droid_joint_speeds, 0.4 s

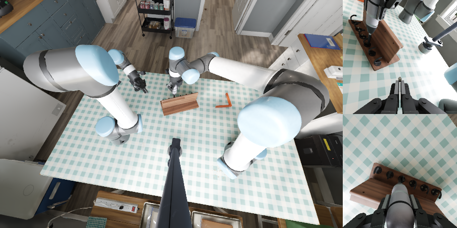R joints 41 17 97 114 90 -5, 415 61 175, 1 1 -100, 71 -70 0, 35. L joints -19 4 120 75 64 56, 381 277 152, -49 -65 -59, -86 22 47, 2. Camera -100 9 842, 42 6 -91, 15 -99 0

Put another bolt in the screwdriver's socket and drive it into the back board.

[0.00, 0.00, 0.01, 0.01, 0.00, 0.00, 0.69, 0.31, -0.01, 0.21, -0.02, -0.57, -0.88, 1.00]
